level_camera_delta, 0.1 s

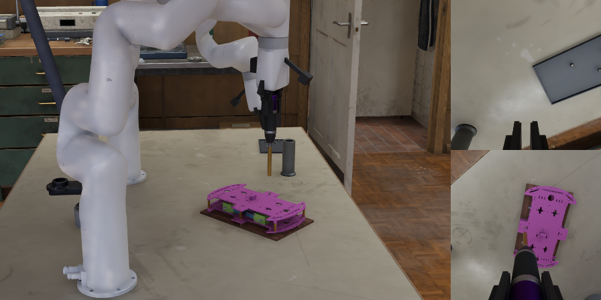R 115 414 1680, -2 100 1, -52 0 -85, 31. L 133 587 2163, 25 96 -7, 45 -5 89, 9. Camera 709, 0 30 95, 100 0 0

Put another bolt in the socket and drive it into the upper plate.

R500499500500500500488 L506509530499468501501
